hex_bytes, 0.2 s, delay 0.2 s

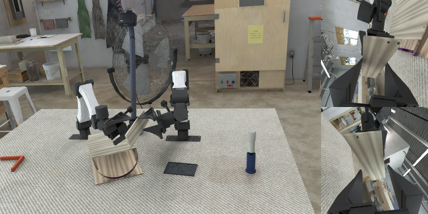R -168 585 1267, 69 -13 -71, -24 -97 -5, 69. L -124 577 1264, -97 25 -8, 24 97 5, 61. Camera 852, -3 37 93, 100 8 0

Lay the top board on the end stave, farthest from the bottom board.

7F980284B8008008001548008008008008008003BF
